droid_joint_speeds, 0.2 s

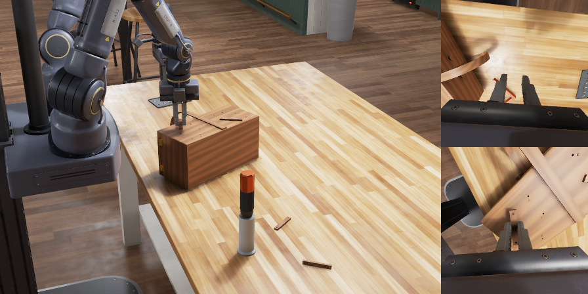R joints -48 42 -25 117 -1 33 -47, 365 -37 945, 1 2 -100, 97 -25 0, 10. L joints -2 23 -4 117 -28 43 20, 393 232 973, 1 0 -100, 0 100 0, 26. Torso joints 581. Base. Camera -86 -1660 1673, 30 85 -44, 94 -34 -1

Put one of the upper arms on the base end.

[0.06, 0.08, 0.03, 0.01, 0.01, -0.11, -0.02, 1.00, 0.00, 0.00, 0.00, 0.00, 0.00, 0.00, 0.00, 0.77, 0.000, 0.000, 0.000, 0.00]
